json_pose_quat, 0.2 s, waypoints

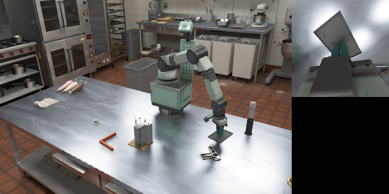R 145 454 24, -12 8 -99, 56 83 0, 10. Camera 1507 891 947, -72 -54 -43, -59 81 -4
{"arm": {"position": [0.145, 0.454, 0.024], "rotation": [0.068, -0.292, -0.954, -0.019], "gripper": 0.010}}

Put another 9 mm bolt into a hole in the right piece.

{"arm": {"position": [0.146, 0.455, 0.021], "rotation": [0.068, -0.296, -0.953, -0.019]}}
